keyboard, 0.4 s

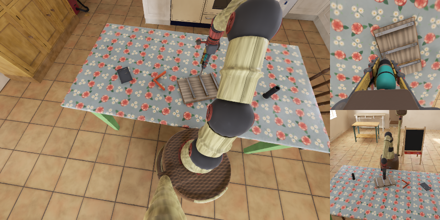R 275 692 660, -1 100 -1, -4 -1 -100, 34. Base. Camera 1623, 0 92 40, 100 0 0

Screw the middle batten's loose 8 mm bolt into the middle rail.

> r1 x34
